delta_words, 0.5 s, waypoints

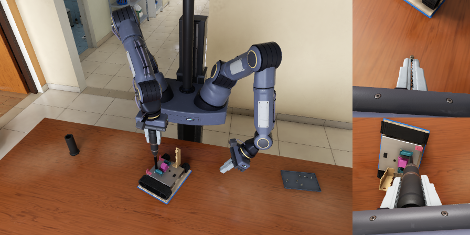R -97 683 717, 0 100 0, -97 0 25, 32. L 190 857 712, -61 79 -1, -1 0 100, 2. Base. Camera 915, -1 62 78, 100 1 0

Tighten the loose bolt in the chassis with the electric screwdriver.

R up 1 tipaway 0 close 32 L right 0 close 1 B500500500
